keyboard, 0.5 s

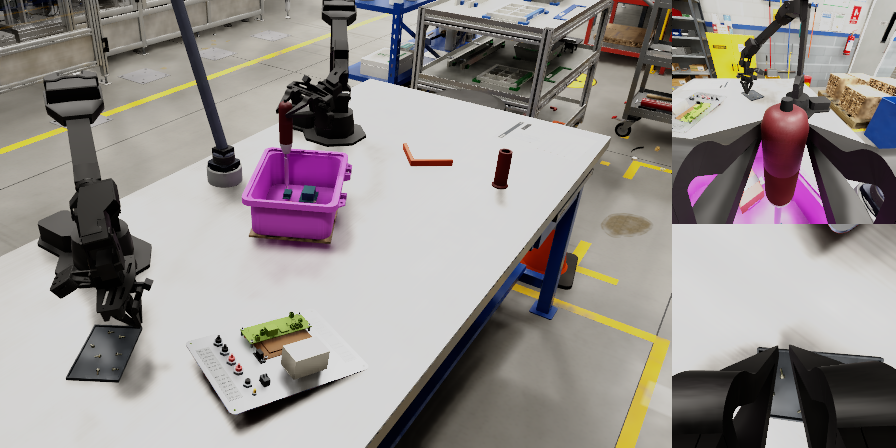R -357 801 947, 17 98 9, 9 8 -99, 10. L -109 590 1505, -69 26 -68, -70 0 71, 35. Camera 852, 2 52 86, 100 -3 0

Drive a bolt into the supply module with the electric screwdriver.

R> a65 f21 s45 k4 e9 j9 L> f21 w1 x10
